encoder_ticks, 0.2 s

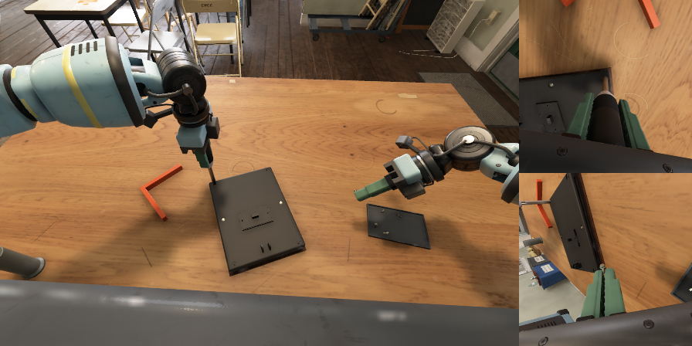R joints 100 62 -95 98 -48 58 -1, 454 -222 110, -13 74 -66, 21 -63 -75, 2. L joints 115 33 -96 96 -91 84 -27, 522 153 145, 0 0 -100, 100 2 0, 31. Torso joints 419. Base. Head 3 54. Camera 180 4 557, 59 3 -81, 5 -100 0
3189,2756,966,3169,1498,2702,2036,2,3357,2426,954,3136,1015,3001,1743,31,419,0,0,2048,2081,2661

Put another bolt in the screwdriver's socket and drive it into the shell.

3129,2749,1023,3144,1558,2715,1826,4,3354,2427,952,3135,1012,2997,1734,1,419,0,0,2048,2081,2661
